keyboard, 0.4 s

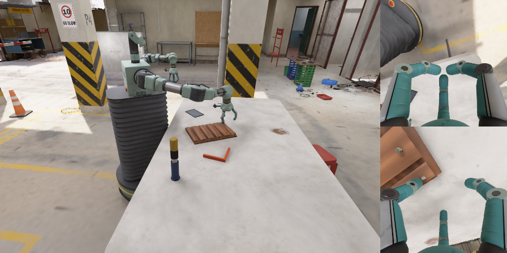R 285 657 1375, 13 98 15, 65 -20 73, 90, tips 0 -53 147, 46 26 147, -46 26 147. L -162 532 1943, 0 100 0, -7 0 100, 12, tips 0 14 132, 12 -7 132, -12 -7 132. Base. Camera 702, 0 47 88, 100 0 0

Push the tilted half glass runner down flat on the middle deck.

R> x1
